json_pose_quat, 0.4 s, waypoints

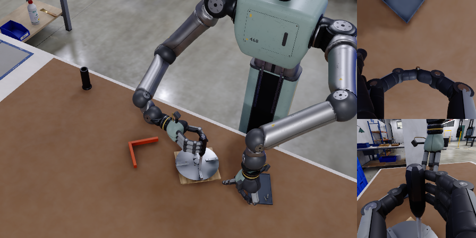R 502 -85 199, 11 99 -4, 99 -11 3, 23, tips 0 -21 145, 23 20 146, 0 19 146, -23 19 147. L 603 150 133, 0 1 -100, 46 89 1, 0, tips 0 9 129, 23 -84 142, 0 -5 131, -23 -93 137. Base. Camera 1499 333 1477, -61 -32 -73, -48 88 2
{"right": {"position": [0.502, -0.085, 0.199], "rotation": [0.454, -0.530, -0.488, -0.525], "gripper": 0.023, "thumb": [0.000, -0.021, 0.145], "index": [0.023, 0.020, 0.146], "middle": [0.000, 0.019, 0.146], "ring": [-0.023, 0.019, 0.147]}, "left": {"position": [0.603, 0.150, 0.133], "rotation": [0.001, -0.239, -0.971, -0.004], "gripper": 0.000, "thumb": [0.000, 0.009, 0.129], "index": [0.023, -0.084, 0.142], "middle": [0.000, -0.005, 0.131], "ring": [-0.023, -0.093, 0.137]}, "base": [0.000, 0.000, 0.000]}

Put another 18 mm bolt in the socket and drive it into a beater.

{"right": {"position": [0.479, -0.070, 0.225], "rotation": [0.403, -0.476, -0.536, -0.570], "gripper": 0.008, "thumb": [0.000, 0.005, 0.133], "index": [0.023, 0.005, 0.141], "middle": [0.000, 0.005, 0.141], "ring": [-0.023, 0.004, 0.142]}, "left": {"position": [0.599, 0.069, 0.130], "rotation": [0.000, -0.060, -0.998, -0.005], "thumb": [0.000, 0.006, 0.127], "middle": [0.000, -0.001, 0.128]}}
